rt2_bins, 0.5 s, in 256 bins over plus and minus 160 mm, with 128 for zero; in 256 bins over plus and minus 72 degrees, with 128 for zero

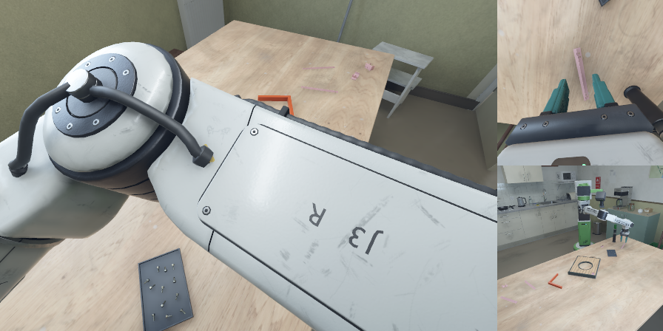R 527 456 82, 0 -1 -100, -49 -87 1, 45. Base. Head -25 52. Camera 510 163 548, 56 -26 -79, -42 -91 0

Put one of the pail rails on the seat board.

0 122 132 113 128 128 128 140 128 128 128 128 128
